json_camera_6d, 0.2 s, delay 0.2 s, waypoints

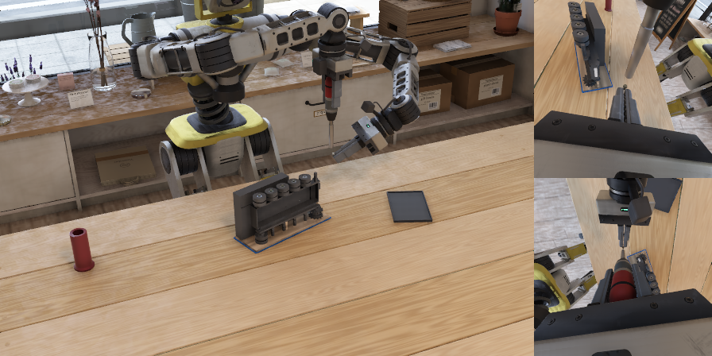R 160 -194 1848, 3 88 48, 46 41 -78, 31. L 185 -56 1928, -81 57 11, -20 -46 87, 2. Base. Camera 1752, -4 -88 -47
{"right": {"position": [0.160, -0.194, 1.848], "rotation": [0.885, -0.248, 0.394, 0.464, 0.413, -0.783], "gripper": 0.031}, "left": {"position": [0.185, -0.056, 1.928], "rotation": [-0.546, -0.680, -0.489, -0.204, -0.458, 0.865], "gripper": 0.002}, "base": [0.000, 0.000, 0.000]}

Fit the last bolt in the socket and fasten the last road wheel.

{"right": {"position": [0.165, -0.184, 1.854], "rotation": [0.887, -0.247, 0.391, 0.461, 0.414, -0.785], "gripper": 0.021}, "left": {"position": [0.186, -0.055, 1.928], "rotation": [-0.547, -0.680, -0.489, -0.204, -0.458, 0.865], "gripper": 0.000}, "base": [0.000, 0.000, 0.000]}
